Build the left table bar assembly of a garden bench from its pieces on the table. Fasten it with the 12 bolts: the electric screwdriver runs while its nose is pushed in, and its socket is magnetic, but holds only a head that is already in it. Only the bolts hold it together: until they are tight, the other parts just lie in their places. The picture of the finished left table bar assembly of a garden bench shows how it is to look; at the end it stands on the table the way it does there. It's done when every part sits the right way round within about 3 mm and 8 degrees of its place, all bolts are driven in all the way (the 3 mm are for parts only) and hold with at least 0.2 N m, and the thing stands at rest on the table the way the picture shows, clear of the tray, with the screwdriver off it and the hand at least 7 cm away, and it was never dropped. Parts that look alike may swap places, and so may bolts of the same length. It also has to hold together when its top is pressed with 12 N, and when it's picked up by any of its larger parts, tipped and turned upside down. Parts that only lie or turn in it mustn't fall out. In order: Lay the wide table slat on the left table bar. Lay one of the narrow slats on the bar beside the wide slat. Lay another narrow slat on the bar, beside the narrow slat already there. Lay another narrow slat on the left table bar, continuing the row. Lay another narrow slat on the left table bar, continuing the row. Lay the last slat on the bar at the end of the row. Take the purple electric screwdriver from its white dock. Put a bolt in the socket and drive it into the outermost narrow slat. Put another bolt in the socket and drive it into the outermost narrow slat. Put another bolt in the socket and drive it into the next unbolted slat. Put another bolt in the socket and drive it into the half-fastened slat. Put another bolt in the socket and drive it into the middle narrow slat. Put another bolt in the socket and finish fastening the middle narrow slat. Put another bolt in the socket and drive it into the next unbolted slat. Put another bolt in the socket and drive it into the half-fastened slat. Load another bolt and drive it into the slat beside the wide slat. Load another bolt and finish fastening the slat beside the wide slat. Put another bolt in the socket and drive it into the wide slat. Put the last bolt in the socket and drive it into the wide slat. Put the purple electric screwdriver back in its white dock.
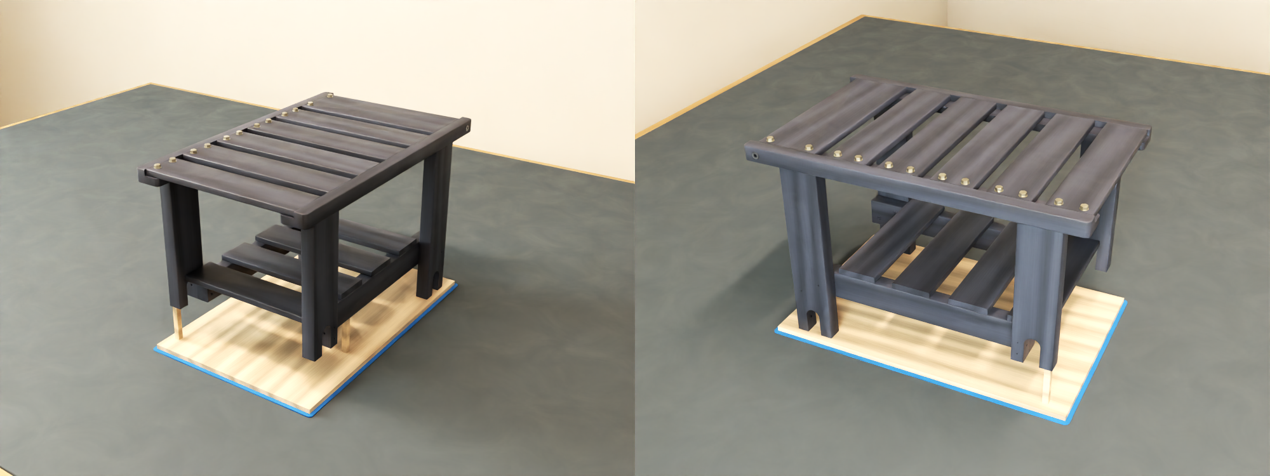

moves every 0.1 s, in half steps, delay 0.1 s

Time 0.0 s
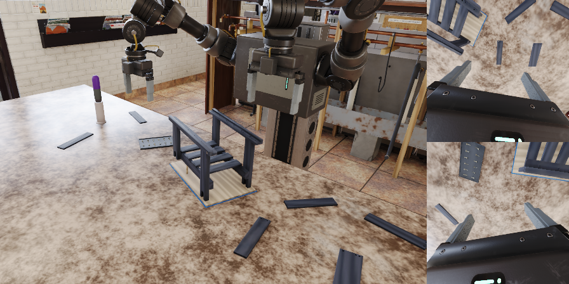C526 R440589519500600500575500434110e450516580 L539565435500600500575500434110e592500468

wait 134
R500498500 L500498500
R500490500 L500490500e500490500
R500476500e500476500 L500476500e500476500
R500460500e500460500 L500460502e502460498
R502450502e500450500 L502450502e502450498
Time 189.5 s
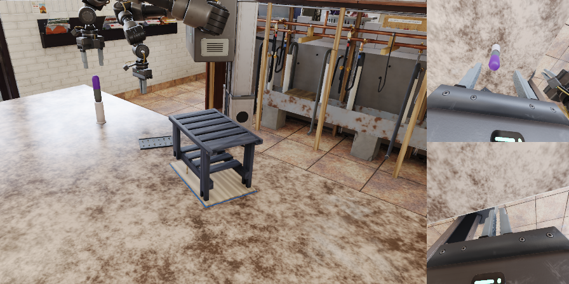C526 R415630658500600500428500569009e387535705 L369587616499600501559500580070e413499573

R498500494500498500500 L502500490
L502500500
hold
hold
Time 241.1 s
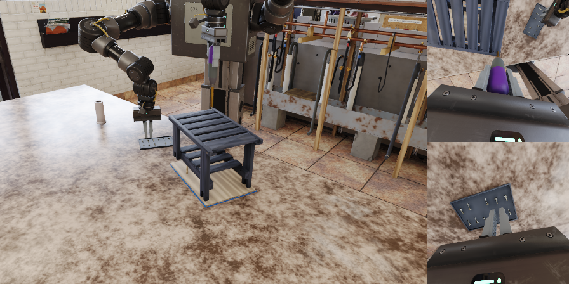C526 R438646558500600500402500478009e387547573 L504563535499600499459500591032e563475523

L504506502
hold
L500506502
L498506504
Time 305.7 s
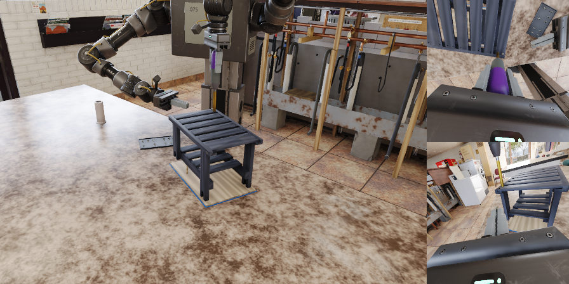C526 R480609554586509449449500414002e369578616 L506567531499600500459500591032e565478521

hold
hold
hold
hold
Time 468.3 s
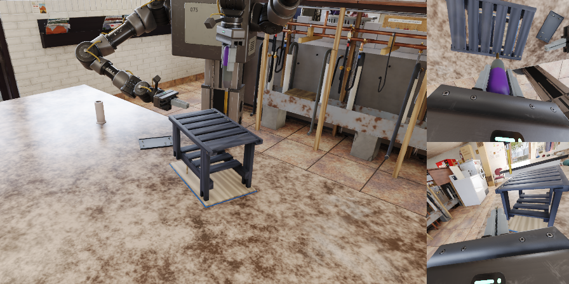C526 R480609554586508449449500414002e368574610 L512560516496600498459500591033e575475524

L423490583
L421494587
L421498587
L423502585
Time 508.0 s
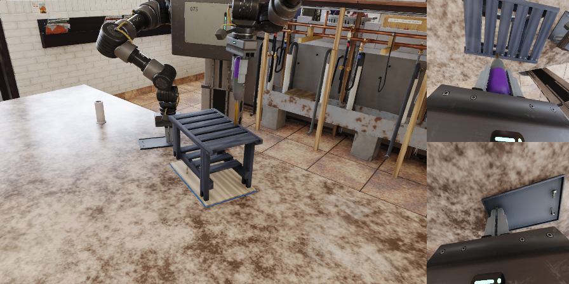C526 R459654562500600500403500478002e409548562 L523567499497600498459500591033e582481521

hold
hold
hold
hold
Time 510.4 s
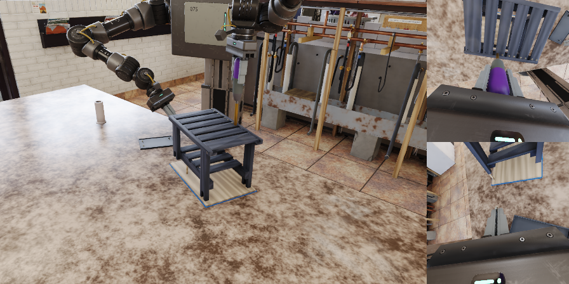C526 R469625559567563461435525428002e366556600 L523567499497600498459501591033e582481521

R532426484432484453500
R540430480436488457500 L500508500
R542448480448494466500 L500510500
R538470480464496478500
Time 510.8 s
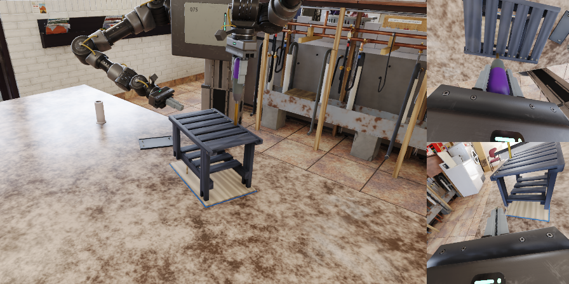C526 R476610556585518450449505414002e365572615 L523567500497600498459501591033e582481521

R528490484480500488500
R514498490492500494500
L500510500
hold
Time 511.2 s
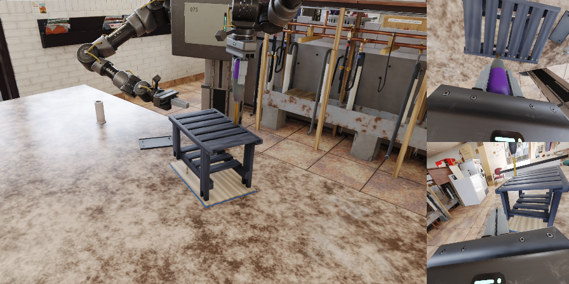C526 R480608554586509449449500414002e368576614 L523568499497600498459500591033e582481521

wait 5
L500512500
hold
hold
hold
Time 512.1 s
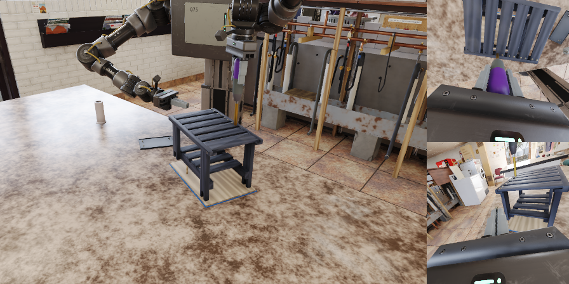C526 R480608554586509449449500414002e368576614 L523568499497600498459501591033e582482521

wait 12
L500508498
L500502500
L500492500
L498482500
L496474504
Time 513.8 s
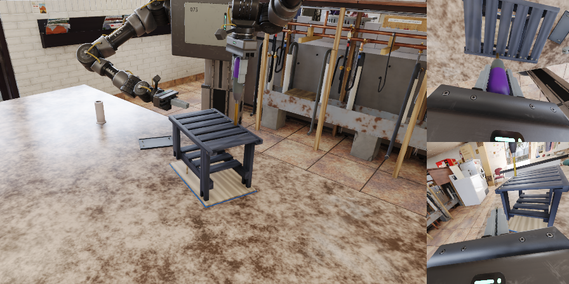C526 R480609554586509449449500414002e368576614 L523566499497600498459500591033e582481521

L492466510
L478466528e488474512
L456472552
L437478573
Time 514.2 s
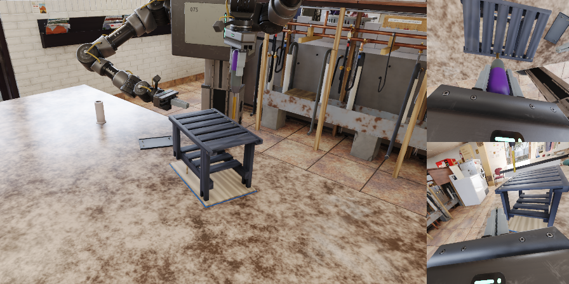C526 R480608554586509449449500414002e368576614 L519560504496600498459500591033e580476523

L429488585
L425492591e438478507
L425496591
L425498589
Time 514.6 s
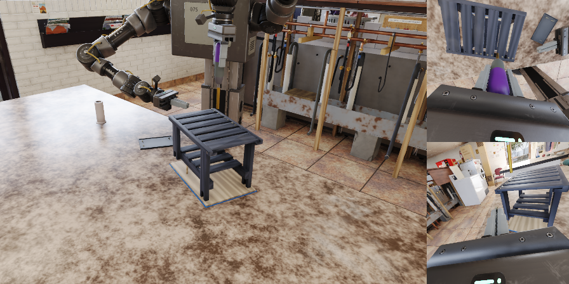C526 R480609554586509449449500414002e368576614 L505559522496600498459500591033e568472525

L423500589
L421502589
L423502589e410486521
L425506589
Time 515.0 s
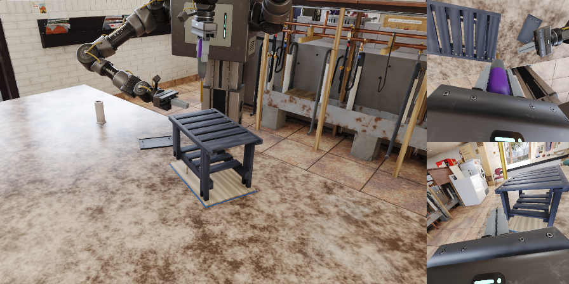C526 R480608554586509449449500414002e368576614 L492559537496600498459500591033e556471526

L431512583
L443518569
L466526544
L486524518
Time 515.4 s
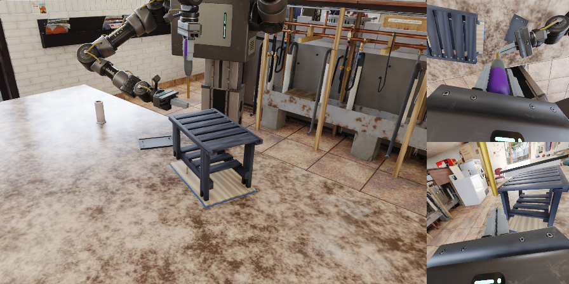C526 R480608554586509449449500414002e368576614 L479563554497600498459500591033e535471531

L500516504
R502498500 L504506500
L502502500
L500502500
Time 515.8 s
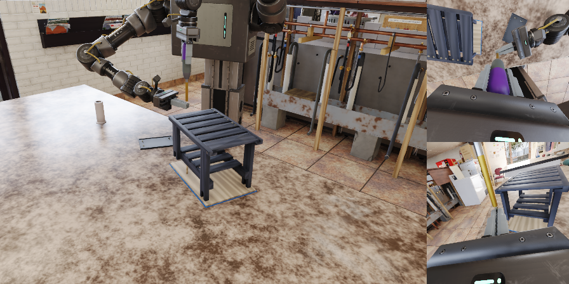C526 R480608554586509449449500414002e368576614 L479566554496600499459500591033e534473530

L500502502
hold
L502500500
L502500500
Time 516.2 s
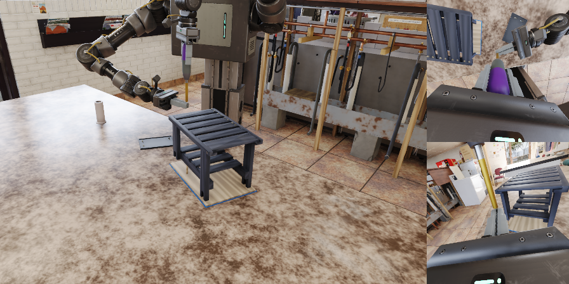C526 R480608554586509449449500414002e368576614 L479566554496600499459500591033e534473530

L502502500
L500504502
L500506500
L500508500
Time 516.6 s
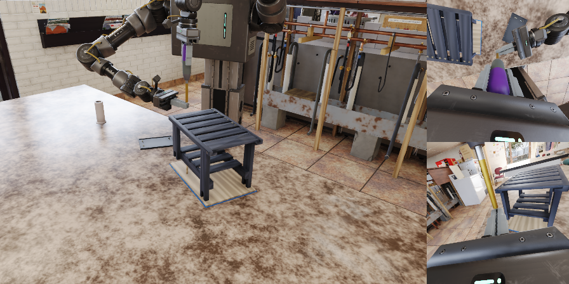C526 R480609554586509449449500414002e368576614 L479567554496600499459500591033e534474530

L502510500
L502510500
L502512500
hold
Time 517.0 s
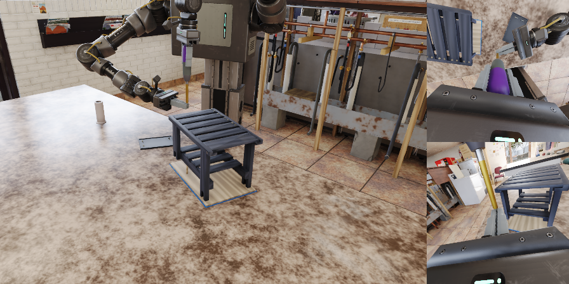C526 R480609554586510449449500414002e368576614 L479568554497600499459500591033e533475529

L500508500
L502504500
L500502502
L500498502
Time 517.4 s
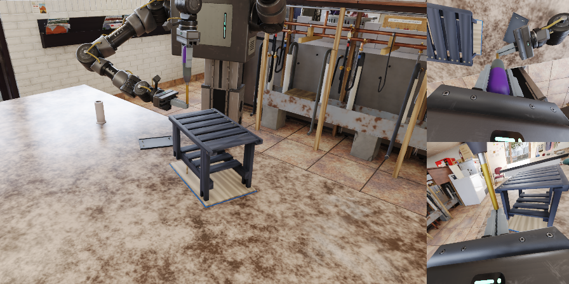C526 R480609554586509449449500414002e368576614 L479568554496600498459500591033e533475529

L500494502
hold
hold
L500500502
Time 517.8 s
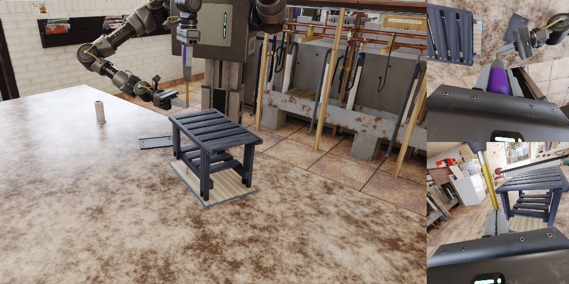C526 R480608554586509449449500414001e368576614 L479568554496600498459500591033e533474530

hold
hold
hold
hold
hold
hold
hold
hold
hold
hold
L500498502
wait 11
R500500500500500500514
R500500500500500500512
hold
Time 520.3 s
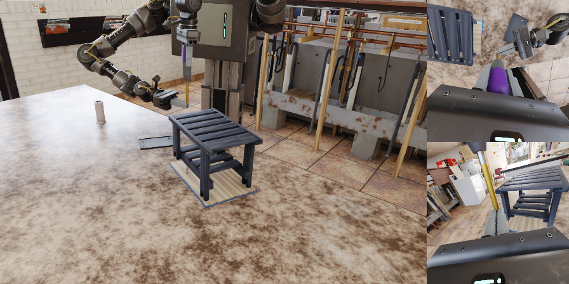C526 R480608554586509449449500414011e368576614 L479568554496600498459500591033e533474530

hold
hold
R490502506502500502500 L500492500
R476504512506500506500 L500486500
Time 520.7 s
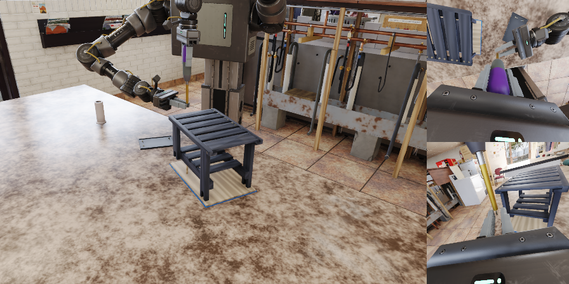C526 R479609554586509450449501414014e368576614 L479568554496600499459500591033e534474529

R452516514520502516500 L500476502
R434534513536504528496e458426506 L502470502
R422548507550508540500 L504468496
R420556501558510549500 L510470486e524480508
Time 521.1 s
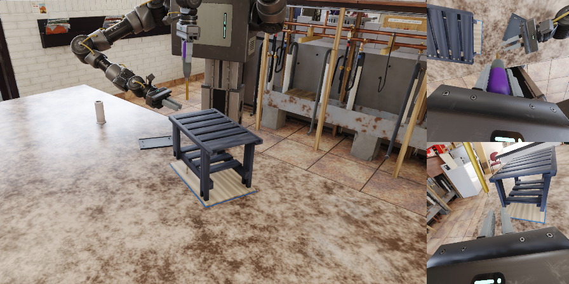C526 R468614557581534452446510416010e361563616 L479563554496600499459500591033e536471531

R420556495562514553500 L528468462
R422554493560516553500 L549462440
R426554493557520555500 L565462425
R426556495555524559500 L573466421
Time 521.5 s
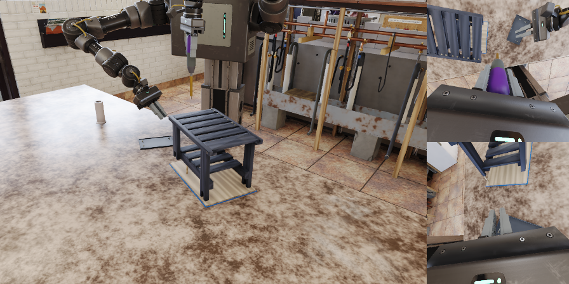C526 R452625556558574467432521430010e360546604 L487556544496600499459500591033e548468529

R424560497553526561500e571426377 L573472417e588494495
R420564499549528562500 L571478415
R426568499543526560500 L569486413
R438568499535524554500 L567494413
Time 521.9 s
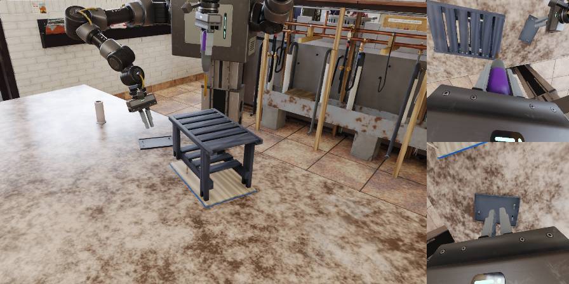C526 R437638556519597489414511450010e375536582 L501552527496600499459499591033e565468528

R460558500524518538500 L569502413
R480544502514510524500 L569508413e554514495
R494526504 L569514415
R500510502502500504500 L567516417
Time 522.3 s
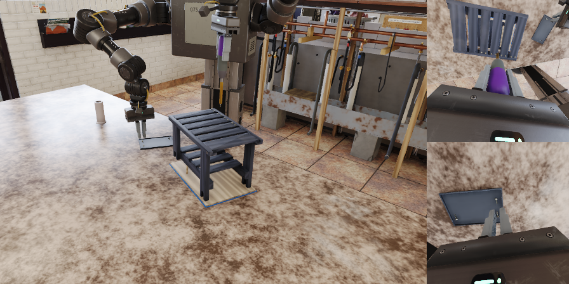C526 R431647556500600500409500458010e386539573 L514554509496600499459499591033e576472526

L567524419
L563532427
L544534448
L524532472
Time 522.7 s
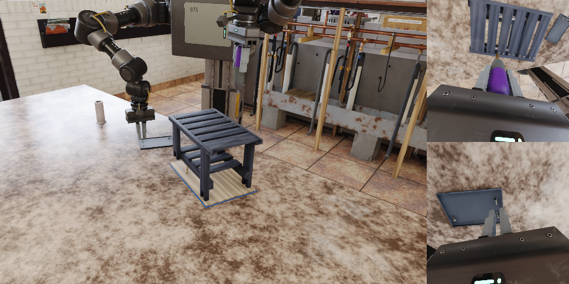C526 R431647556500600500409500458010e386539572 L526560494496600499459499591033e583478523

L506520492
L500508500
L498500502
L500500502
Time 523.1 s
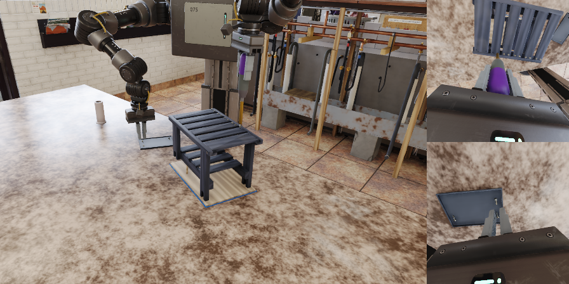C526 R431647556500600500409500458010e386539572 L527563493496600498459500591033e583480522

hold
L500500502
L500500502
L500500502
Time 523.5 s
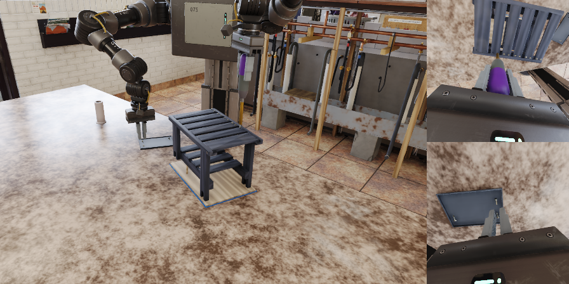C526 R431647556500600500409500458010e386539572 L527563493496600499459500591033e583480522

L500500502
L500500502
L500502502
L500504502
L500506500
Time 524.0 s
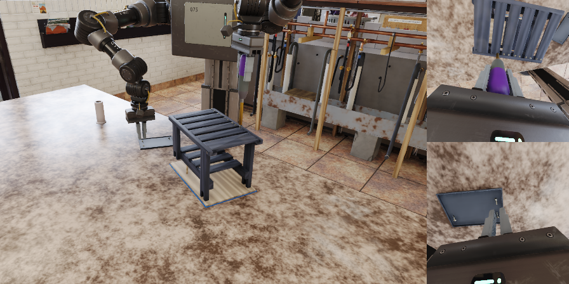C526 R431647556500600500409500458010e386539572 L527564493496600498459500591033e584480522

L500508500
L500510500
hold
hold
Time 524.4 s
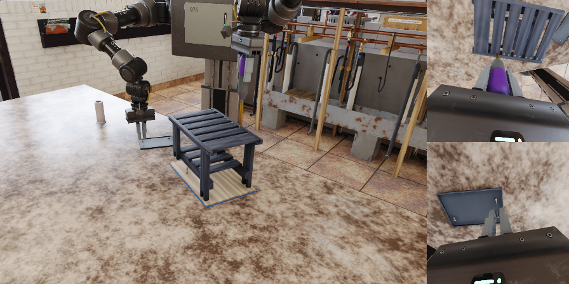C526 R431647556500600500409500458010e386539572 L527564493496600498459500591033e583481522

hold
hold
L500498500
hold
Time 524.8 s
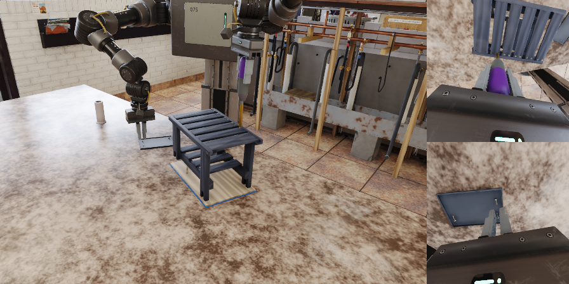C526 R431647556500600500409500458010e386539572 L527565493496600498459500591033e584481521

hold
hold
hold
hold
hold
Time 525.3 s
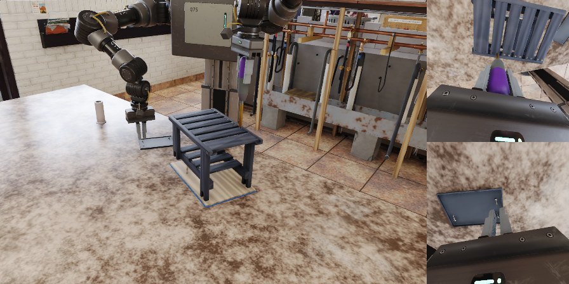C526 R431647556500600500409500458010e386539572 L527565493496600498459500591033e584481521

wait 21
R500502500500502502500
R502508498496504510500 L500500500
R504514494492506518500 L500504500
R506518492490506522500 L500508500
